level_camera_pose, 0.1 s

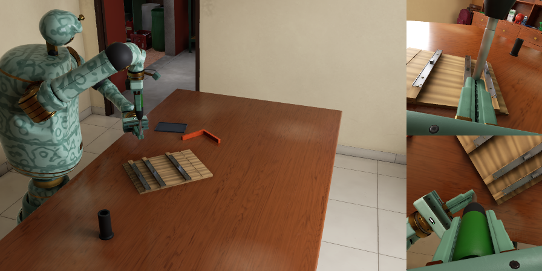R -261 697 1647, 1 100 0, 10 0 -100, 34. L -264 840 1656, 35 15 -92, -93 0 -36, 2. Base. Camera 937, 0 45 89, 100 -1 0
R435674662501600500510500400034 L434710664535515408407500464002 B500500500

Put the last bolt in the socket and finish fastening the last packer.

R435675662502600500510500400000 L434709664535514408407500464000
